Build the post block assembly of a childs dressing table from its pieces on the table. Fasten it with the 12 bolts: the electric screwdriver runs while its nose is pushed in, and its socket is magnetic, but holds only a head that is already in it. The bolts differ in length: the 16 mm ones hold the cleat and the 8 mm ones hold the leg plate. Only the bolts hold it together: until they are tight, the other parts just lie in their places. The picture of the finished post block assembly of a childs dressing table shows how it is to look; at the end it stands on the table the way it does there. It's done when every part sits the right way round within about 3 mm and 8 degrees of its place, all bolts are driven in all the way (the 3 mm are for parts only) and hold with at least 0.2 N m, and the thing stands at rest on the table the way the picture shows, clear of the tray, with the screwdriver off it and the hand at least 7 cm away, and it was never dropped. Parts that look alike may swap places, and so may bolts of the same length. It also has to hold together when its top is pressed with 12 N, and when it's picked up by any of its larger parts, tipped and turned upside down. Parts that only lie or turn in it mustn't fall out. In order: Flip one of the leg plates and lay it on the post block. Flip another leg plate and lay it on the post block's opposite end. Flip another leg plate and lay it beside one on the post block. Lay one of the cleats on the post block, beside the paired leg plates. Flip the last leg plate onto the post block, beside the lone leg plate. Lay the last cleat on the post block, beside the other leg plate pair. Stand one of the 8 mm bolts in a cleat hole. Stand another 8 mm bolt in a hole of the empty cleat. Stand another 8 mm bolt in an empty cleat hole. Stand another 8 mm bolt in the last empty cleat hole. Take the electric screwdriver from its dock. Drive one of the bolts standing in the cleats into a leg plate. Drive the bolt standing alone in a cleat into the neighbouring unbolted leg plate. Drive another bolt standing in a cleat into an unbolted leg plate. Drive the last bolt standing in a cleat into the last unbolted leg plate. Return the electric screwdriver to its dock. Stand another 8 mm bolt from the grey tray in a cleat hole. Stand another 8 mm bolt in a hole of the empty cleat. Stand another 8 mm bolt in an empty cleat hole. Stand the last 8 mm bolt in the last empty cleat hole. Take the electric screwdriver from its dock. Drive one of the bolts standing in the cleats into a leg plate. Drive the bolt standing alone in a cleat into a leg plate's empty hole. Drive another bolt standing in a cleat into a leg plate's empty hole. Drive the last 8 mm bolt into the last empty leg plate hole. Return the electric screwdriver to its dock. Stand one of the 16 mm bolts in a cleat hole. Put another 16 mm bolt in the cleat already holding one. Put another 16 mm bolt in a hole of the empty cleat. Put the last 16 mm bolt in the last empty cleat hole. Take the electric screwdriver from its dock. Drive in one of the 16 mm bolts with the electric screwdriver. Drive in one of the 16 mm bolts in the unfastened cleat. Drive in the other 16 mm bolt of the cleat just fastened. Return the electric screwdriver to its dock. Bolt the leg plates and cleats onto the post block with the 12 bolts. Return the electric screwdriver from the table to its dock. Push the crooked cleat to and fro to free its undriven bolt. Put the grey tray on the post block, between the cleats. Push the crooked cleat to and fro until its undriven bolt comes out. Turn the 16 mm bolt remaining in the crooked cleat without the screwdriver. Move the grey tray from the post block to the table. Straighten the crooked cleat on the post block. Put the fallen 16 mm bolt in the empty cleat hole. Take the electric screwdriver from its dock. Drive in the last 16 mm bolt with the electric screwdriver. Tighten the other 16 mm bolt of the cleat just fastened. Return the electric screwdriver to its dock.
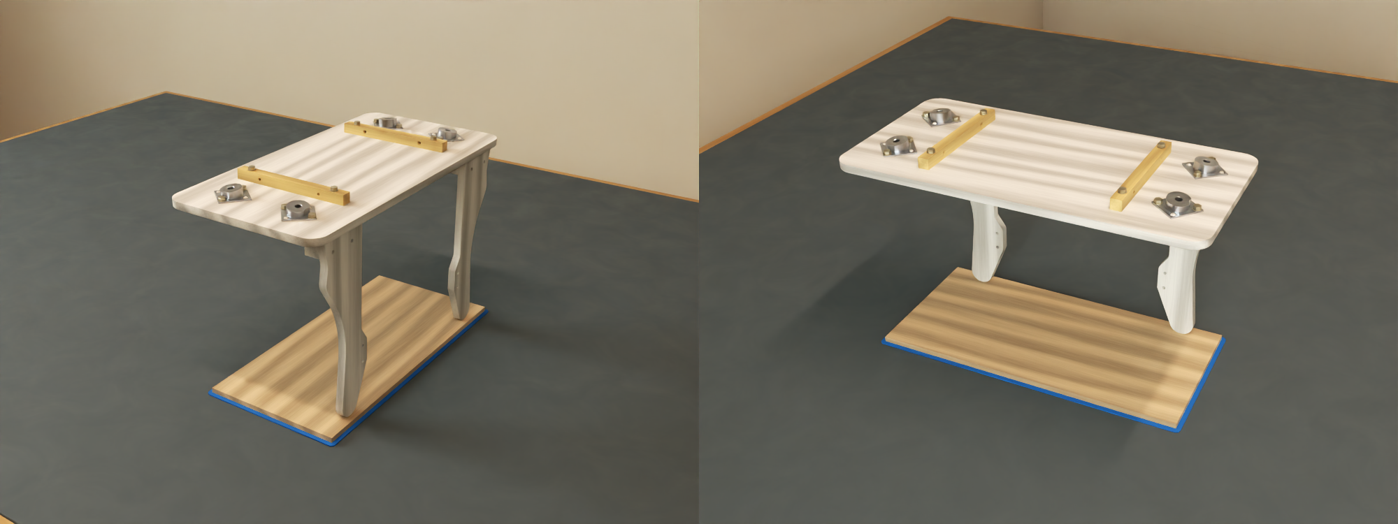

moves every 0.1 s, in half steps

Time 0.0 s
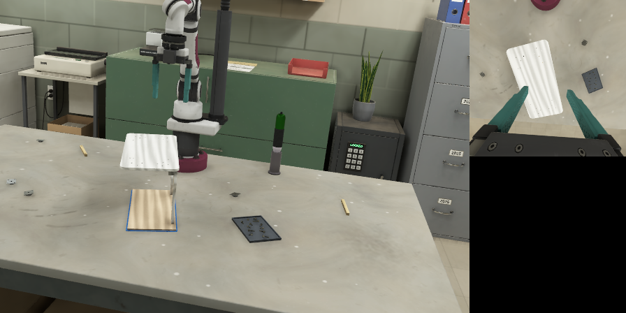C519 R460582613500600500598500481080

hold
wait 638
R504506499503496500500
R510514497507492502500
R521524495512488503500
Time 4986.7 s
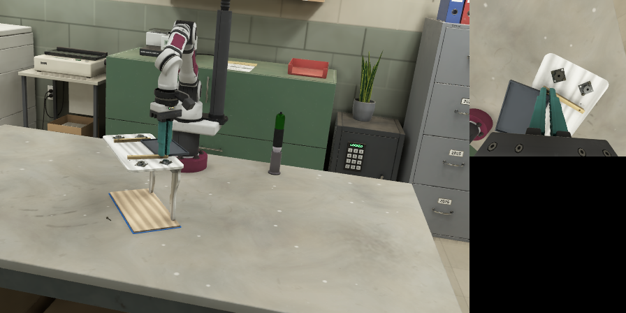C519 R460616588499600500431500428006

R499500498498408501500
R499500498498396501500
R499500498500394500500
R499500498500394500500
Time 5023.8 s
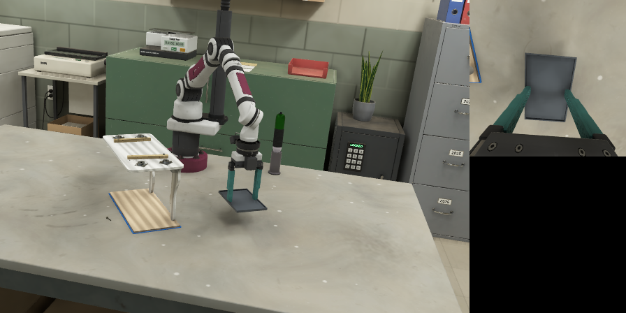C519 R519652601500600500593500538070

R521540492500502500500
R517534492
R512528496
R506522498
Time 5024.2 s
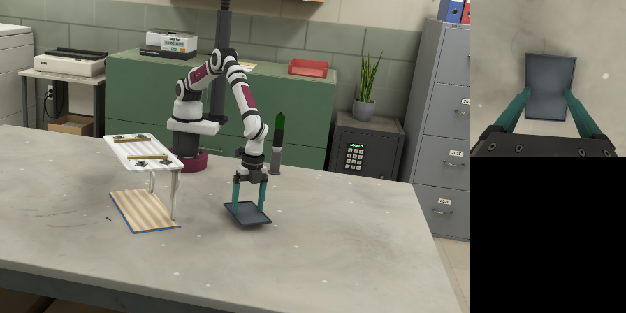C519 R523660600500600501593500537070

R502516499
R500510500
R498506501
R500502500
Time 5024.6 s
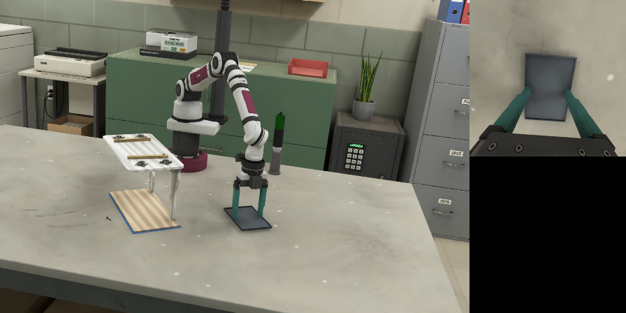C519 R523664600500600500593500537070

R500500500
R500498500
R499498498
hold
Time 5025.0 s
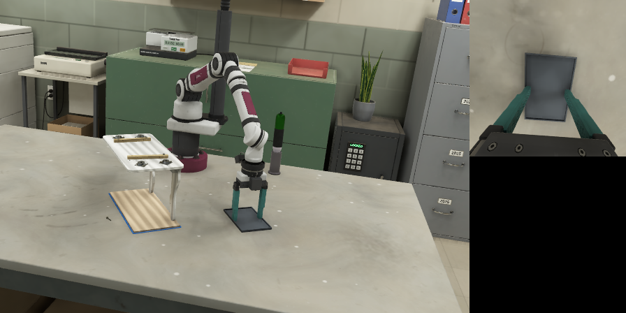C519 R523665600500600501593500537070

hold
hold
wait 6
R500496500500500500490
R500496500500500500490
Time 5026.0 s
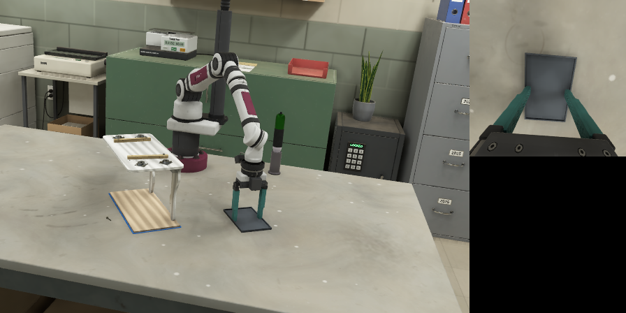C519 R523665600500600501593499537063

R500496500500500500490
R500500500500500500497
hold
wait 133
R500498500
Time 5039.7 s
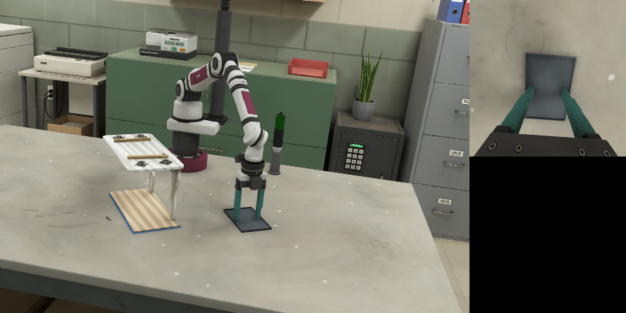C519 R523664600500600501593499537057

R500492500
R497484500
R492474493500496500500
R485466486498490501500
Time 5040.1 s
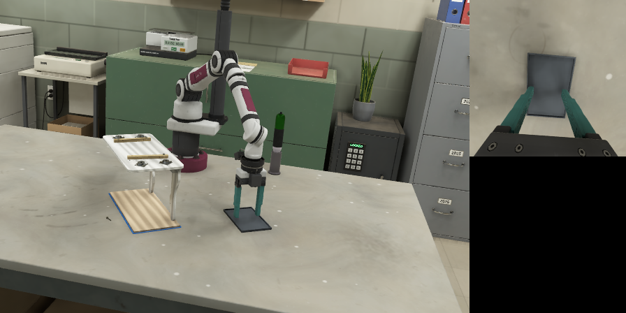C519 R522662599500600500593499537057

R478460477497482500500
R469456468497476500500
R459452458497470500500
R453452450496466501500
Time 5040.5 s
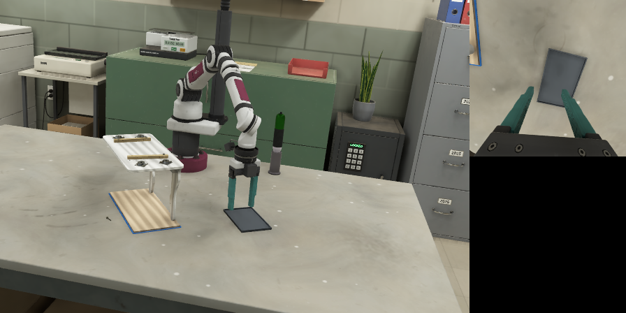C519 R516652592501600499585500553057

R451450444493464500500
R449448438491464502466
R448446434488464501500
R447446432487466502500
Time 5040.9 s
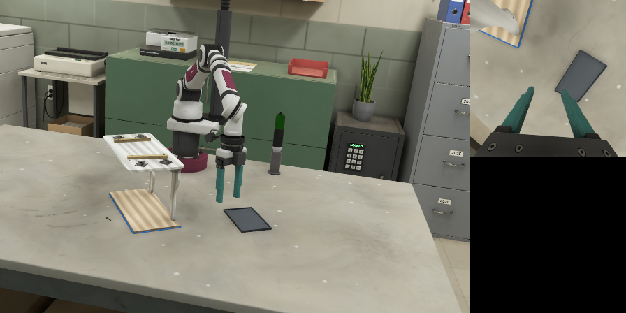C519 R507642582502600495571503571056

R447444432485466504500
R448442434484466505500
R445442436482468506500
R440442435480468507500
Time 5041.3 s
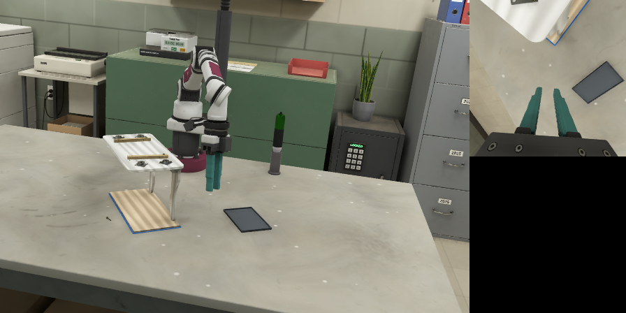C519 R494629566502599484549513586023

R438440436480468507500
R438440439482470509500
R432440446481470512500
R428444456484470515500
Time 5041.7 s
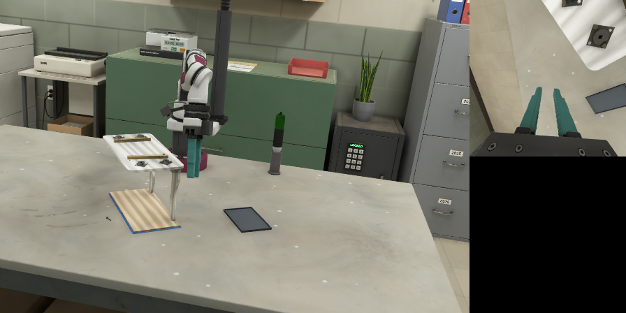C519 R481616553502596471527527593023

R424452472489470516500
R424460492495470516500
R428472516504470515500
R431482538512472513500
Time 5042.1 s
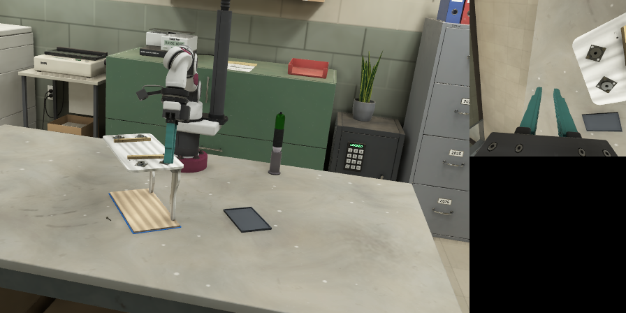C519 R467608550499595467505533594023

R437490559518474511500
R443498575524474509500
R452502586529476506500
R460506590530478503500
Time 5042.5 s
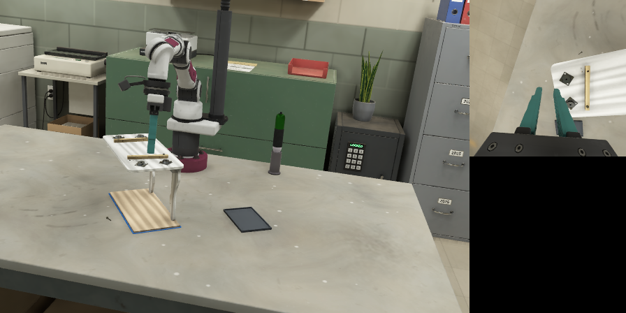C519 R453606565498598483482517597023

R467512589527478500500
R474516582524480499500
R482518563519486498500
R491520542513492500500
